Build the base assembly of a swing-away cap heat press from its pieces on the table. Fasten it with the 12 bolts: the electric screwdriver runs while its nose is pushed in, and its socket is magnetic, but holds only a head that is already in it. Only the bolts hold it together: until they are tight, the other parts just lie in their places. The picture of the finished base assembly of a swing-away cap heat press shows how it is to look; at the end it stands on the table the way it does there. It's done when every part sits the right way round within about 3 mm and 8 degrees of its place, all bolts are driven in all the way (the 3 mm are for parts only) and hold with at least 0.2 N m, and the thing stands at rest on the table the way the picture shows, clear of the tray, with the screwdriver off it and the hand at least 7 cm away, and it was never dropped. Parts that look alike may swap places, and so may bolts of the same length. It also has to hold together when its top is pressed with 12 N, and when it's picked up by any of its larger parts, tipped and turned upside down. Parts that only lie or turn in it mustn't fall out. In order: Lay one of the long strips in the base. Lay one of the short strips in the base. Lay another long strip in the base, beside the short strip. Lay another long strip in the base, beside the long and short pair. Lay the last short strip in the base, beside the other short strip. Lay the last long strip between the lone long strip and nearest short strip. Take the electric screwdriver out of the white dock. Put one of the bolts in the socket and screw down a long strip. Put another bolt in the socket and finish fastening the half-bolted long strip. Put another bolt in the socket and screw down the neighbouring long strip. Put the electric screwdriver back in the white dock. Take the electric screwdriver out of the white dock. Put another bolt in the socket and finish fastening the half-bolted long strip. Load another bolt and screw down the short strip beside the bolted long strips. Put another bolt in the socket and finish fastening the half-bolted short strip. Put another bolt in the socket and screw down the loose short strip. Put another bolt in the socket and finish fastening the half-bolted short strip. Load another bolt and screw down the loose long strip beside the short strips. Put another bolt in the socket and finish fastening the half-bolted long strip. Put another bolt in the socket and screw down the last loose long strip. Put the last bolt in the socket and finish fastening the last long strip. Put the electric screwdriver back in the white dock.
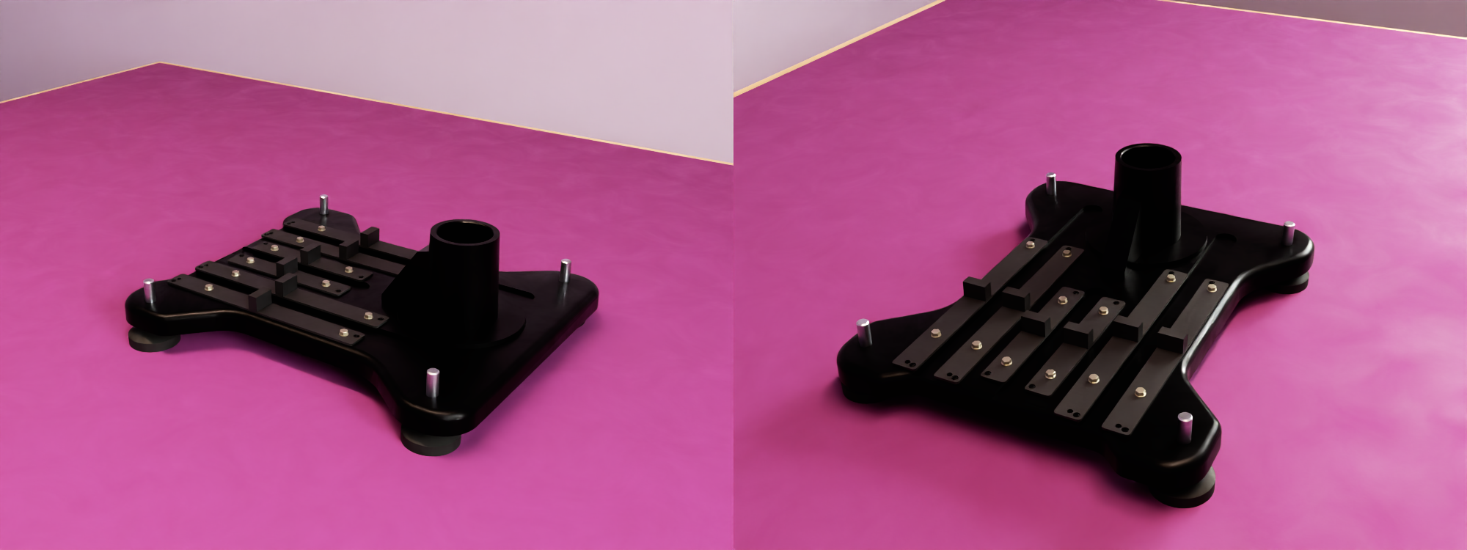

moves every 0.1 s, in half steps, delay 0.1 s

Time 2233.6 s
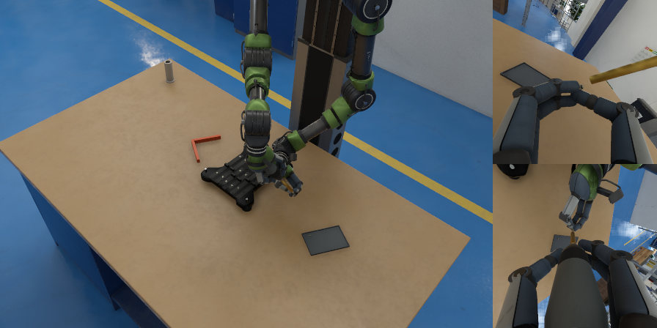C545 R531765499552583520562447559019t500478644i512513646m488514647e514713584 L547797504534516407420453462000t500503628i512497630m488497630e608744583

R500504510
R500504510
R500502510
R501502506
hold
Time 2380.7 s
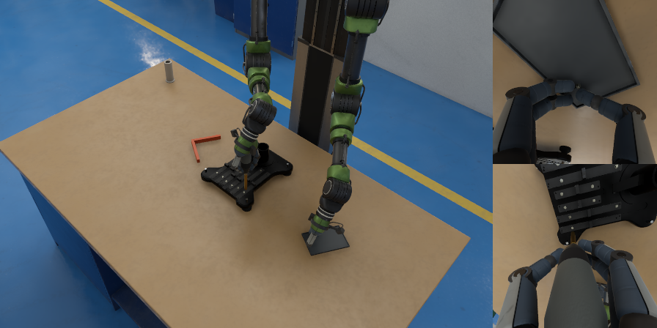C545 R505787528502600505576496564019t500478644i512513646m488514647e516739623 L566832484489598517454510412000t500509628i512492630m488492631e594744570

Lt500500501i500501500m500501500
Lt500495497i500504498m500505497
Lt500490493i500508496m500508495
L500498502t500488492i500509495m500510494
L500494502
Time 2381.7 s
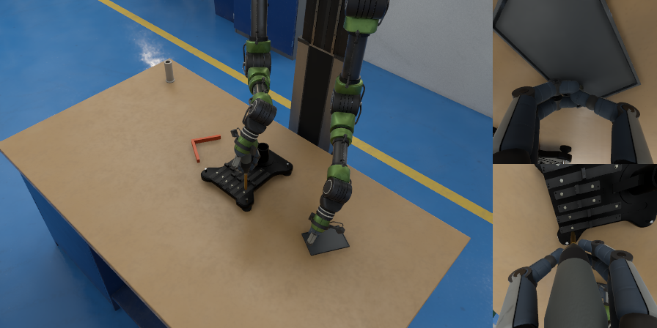C545 R505787528502600505576496564019t500478644i512513646m488514647e516739623 L567831485489598517454510412000t500503627i512497629m488498628e594744570

L500486502t500491494
L500484502
L500482502
L500480502t500492495i500507496m500506497
hold
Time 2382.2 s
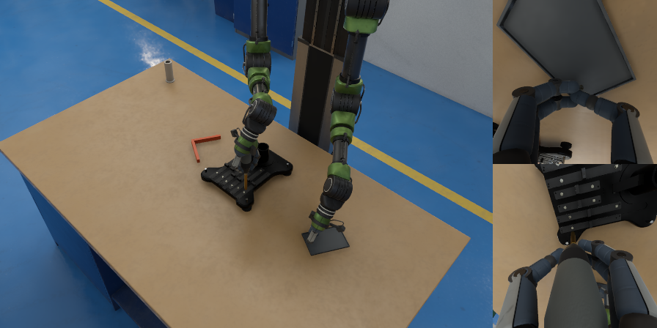C545 R505787528502600505576496564019t500478644i512513646m488514647e516739623 L566828484489598517454510412000t500503627i512497629m488498629e594744571

Rm500478490
L500496502t500493496i500506497m500505497
Lt500494496
hold
Lt500495497i500505498m500504498
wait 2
Lt500496498i500503498m500503498
hold
Lt500497498
hold
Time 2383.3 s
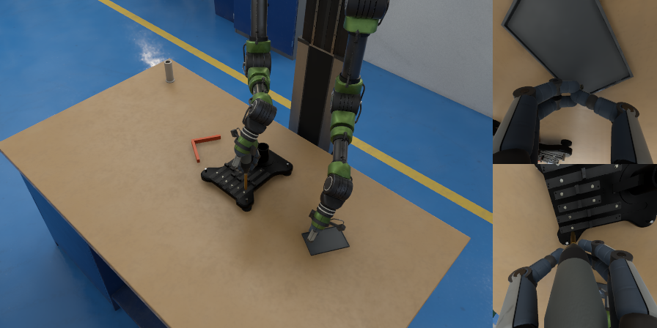C545 R505787528502600505576496564019t500478644i512513646m488514647e516739623 L566827484489598517454510412000t500503628i512497630m488497630e594744572

Lm500503498
Lt500496498
hold
hold
Lt500497498
hold
Li500503498
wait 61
R499486504 L502484502
R497470504500500498500 L501466504500502500500
R490464510497502493500 L501456506500504502500
R479468516496502487500 L499454508499508504500
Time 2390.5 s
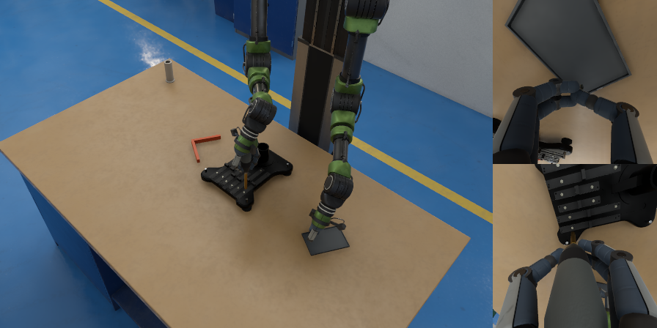C545 R505786528502600505576495564019t500478644i512513646m488514647e516739623 L567825484489598517454510412000t500503628i512497630m488497630e594744572

R468484529496504481500 L498458512497514506500
R459494535493506474500 L497464516497520507500
R454502540490508470500 L496470520494526511500
R453502542486508467500 L496472522491528513500
R457500543484508466500 L494474521489530514500
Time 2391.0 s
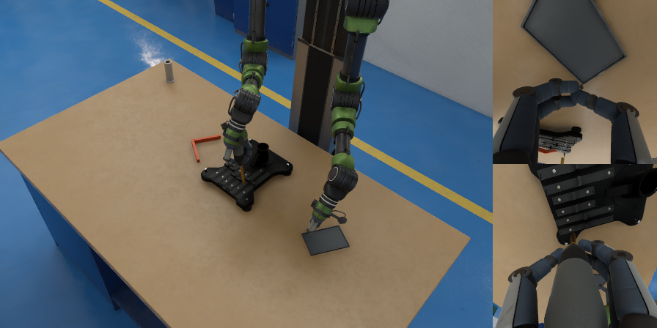C545 R499782533517598500577486562019t500478644i512513646m488514647e512741629 L566817487486598517444506418000t500503628i512497630m488497630e595745576

R461494544482510466500 L494474519489530516500
R466488540480510468500 L494476519489532516500
R468484539480512468500 L495474517486530518500
R473480534479512470500 L495476517486530518500
R476474528481514470500 L497476518488528518500
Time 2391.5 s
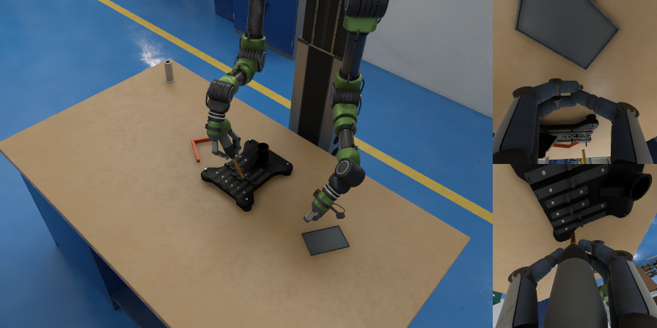C545 R491781541541590485577475559019t500478644i512513646m488514647e510743640 L564811490478597512426492433000t500503628i512497630m488497630e595745581

R490470512487512473500 L499478518488528518500
R505472493498510477500 L499478518488528518500
R525478466512506488500 L499480518488528520500
R539484446525502497500 L499480518488530520500
R552486430532500504500 L497482518486530518500
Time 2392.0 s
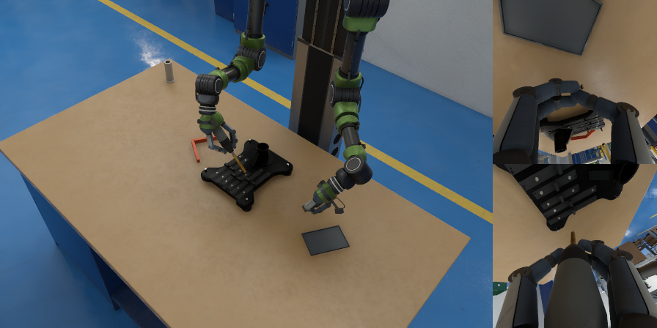C545 R490776542556579475576464554019t500478644i512513646m488514647e509743642 L563806494467594509416475452000t500503628i512497630m488497630e595744583

R560484422535500509500 L495482515486530518500
R569480417534502513500 L495482517486528518500
R573474414534504515500 L495482517484528519500
R576468413530506514500 L493482517482528519500
R576464411529508510500 L491482517482528521500
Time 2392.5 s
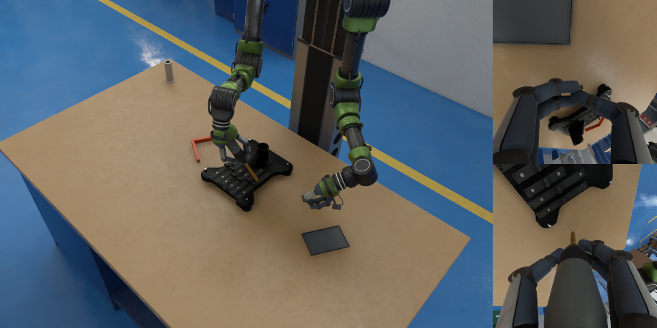C545 R503773525551586496579456543019t500478644i512513646m488514647e507737617 L562802497456590507412459475000t500503628i512497630m488497630e595745583

R574460412528510505500 L490482519482528521500
R569458413528512503500 L490484520481526523500
R562456422527514499500 L490486522479524523500
R554458433523514496500 L488486522479522523500
R544464449520514494500 L483486523479522525500
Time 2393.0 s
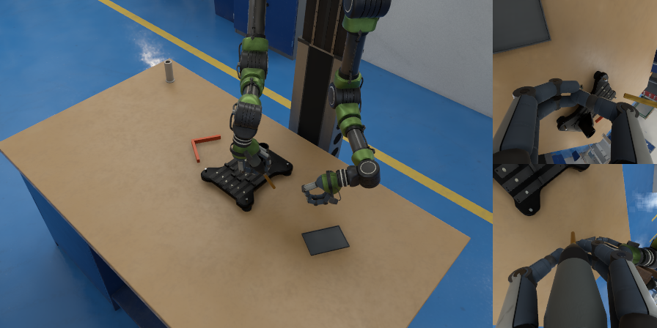C545 R519766505548587512583451526019t500478644i512513646m488514647e511718589 L560799501443582505418443500000t500503628i512497630m488497630e595745582

R535472466516512493500 L479488523477520524500
R530486481511508494500 L470490519475518524500
R526502493507506497500 L460492517475516522500
R524514503 L455496514476516520500
R519520506 L453498511479514516500
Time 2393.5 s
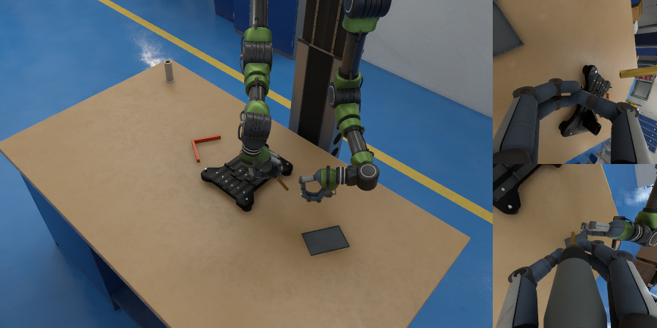C545 R527762497553583518582445513018t500478644i512513646m488514647e514702576 L554797505430571500431432523000t500503628i512497630m488497630e595744583

R513514507500500500500 L466498508486510510500
L481498504493504505500
hold
L499498504
hold
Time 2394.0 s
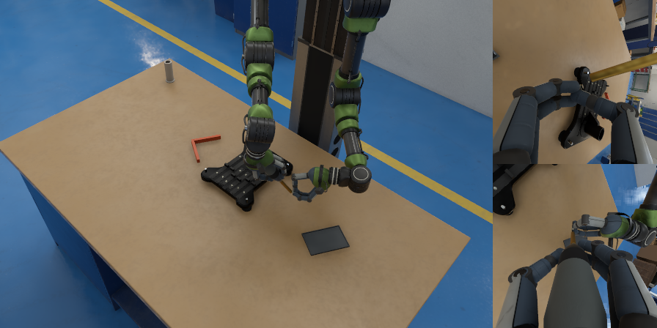C545 R530765497553583519582444512018t500478644i512513646m488514647e515702576 L547796506425566498438430534000t500503628i512497630m488497630e595745583

hold
hold
hold
hold
hold
hold
hold
hold
hold
hold
hold
hold
hold
hold
hold
hold
hold
hold
hold
hold
hold
hold
hold
hold
hold
hold
hold
hold
hold
hold
hold
hold
hold
hold
hold
hold
hold
hold
hold
hold
Rm500479490
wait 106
R501498504
R502500509
R504502513
R504502513
R504502513
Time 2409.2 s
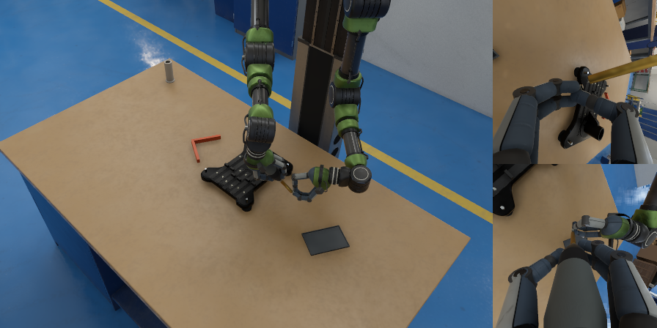C545 R530766498553583519582444512018t500478644i512513646m488514647e515703577 L547796506425566498438430534000t500503628i512497630m488497630e595744583

R502502513
R502502513
R502502511 L500496502
hold
hold
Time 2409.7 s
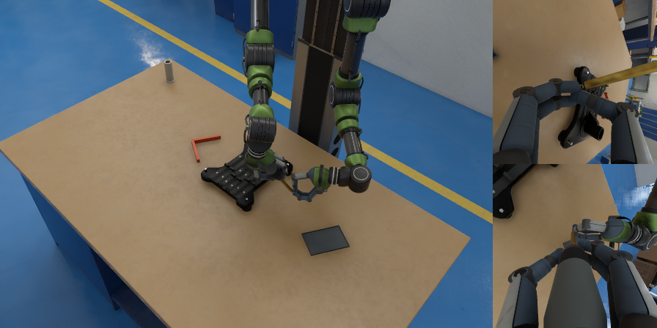C545 R531767500553583519582444512018t500478644i512513646m488514647e515706579 L547796506425566498438430534000t500503628i512497630m488497630e595744583

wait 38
R502498502
hold
R502498502
R501498504500502500500
R501500504502504500500
R501500504506510501500
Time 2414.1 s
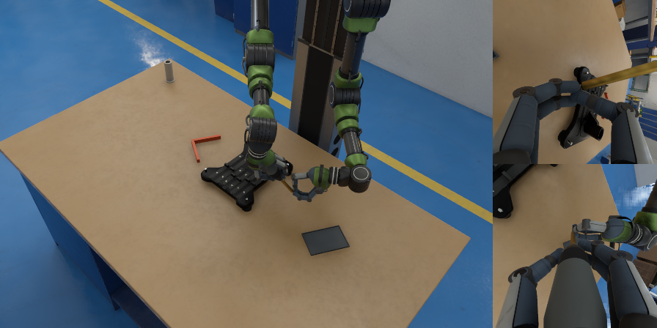C545 R532767500553583519582444512018t500478644i512513646m488514647e516706578 L547796506425566498438430534000t500503628i512497630m488497630e595744583

R502498502507512503500
R503498505507514503500
R503498507504506503500
R500498508498496500500
R499500506492490499500
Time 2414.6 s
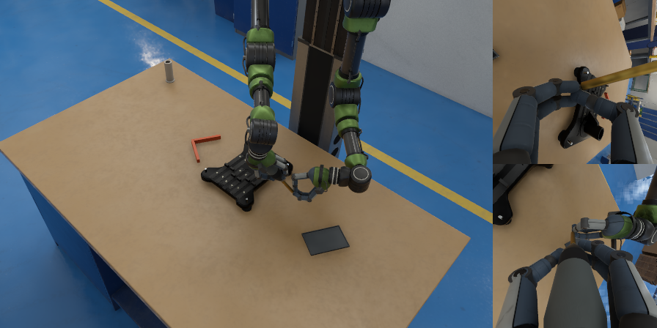C545 R532768500553583518584445503018t500478644i512513646m488514647e516704577 L547796506425566498438430534000t500503628i512497630m488497630e595744583

R497500504491486496500
R500500502491484496500 Lt500496498
R502498502491484496500
R502498502492488499500
R503498505496496499500 Lt500497498i500503498
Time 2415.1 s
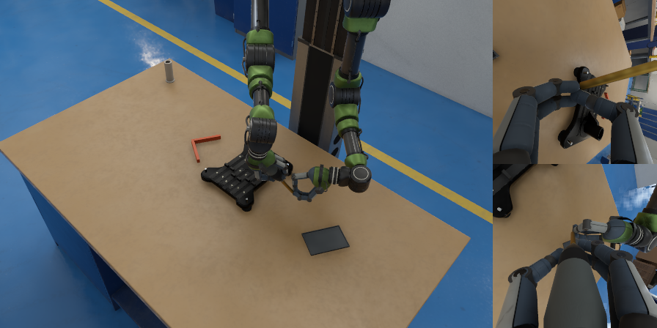C545 R532768500553583519582444515018t500478644i512513646m488514647e516707579 L547796506425566498438430534000t500503628i512497630m488497630e595744583

R503498507502504500500 Lt500498499m500503499
R501500506506510501500
R501498504506510501500
L500498502i500502499m500502499
R499496504 Lt500499499
